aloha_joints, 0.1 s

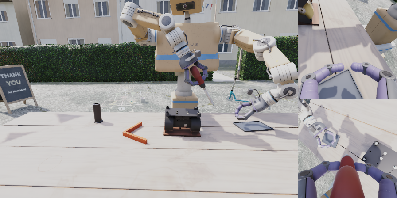R joints 110 12 -114 94 -37 13 -118, 429 16 227, 10 52 -85, 48 -77 -41, 23, tips 0 -20 130, 0 19 130. L joints 76 17 -125 34 -59 71 104, 389 208 54, -39 -65 -66, -92 27 27, 12, tips 0 15 130, 0 -14 130. Torso joints 511. Base. Camera 1160 -163 366, -96 -8 -28, -8 100 -2
[1.326, 0.305, -2.184, 0.589, -1.027, 1.237, 1.823, 0.10, 0.000, 0.015, 0.130, 0.000, -0.014, 0.130, 1.911, 0.212, -1.983, 1.641, -0.639, 0.225, -2.056, 0.18, 0.000, -0.020, 0.130, 0.000, 0.019, 0.130, 0.511, 0.000, 0.000, 0.000]

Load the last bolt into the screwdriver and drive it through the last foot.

[1.326, 0.305, -2.184, 0.589, -1.028, 1.235, 1.822, 0.10, 0.000, 0.015, 0.130, 0.000, -0.014, 0.130, 2.007, 0.193, -1.991, 1.571, -0.777, 0.347, -1.979, 0.07, 0.000, -0.007, 0.123, 0.000, -0.003, 0.117, 0.511, 0.000, 0.000, 0.000]
